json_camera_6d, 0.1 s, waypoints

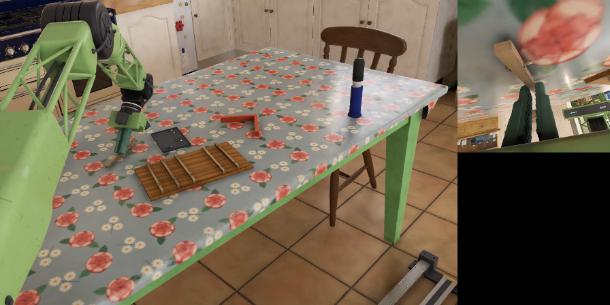R -348 8 1288, -19 96 -22, 94 11 -33, 8. Base. Camera 633, -7 -86 -50
{"arm": {"position": [-0.348, 0.008, 1.288], "rotation": [0.293, 0.270, 0.917, 0.938, 0.106, -0.330], "gripper": 0.008}, "base": [0.000, 0.000, 0.000]}

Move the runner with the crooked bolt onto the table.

{"arm": {"position": [-0.348, 0.010, 1.289], "rotation": [0.289, 0.269, 0.919, 0.939, 0.106, -0.326], "gripper": 0.004}, "base": [0.000, 0.000, 0.000]}
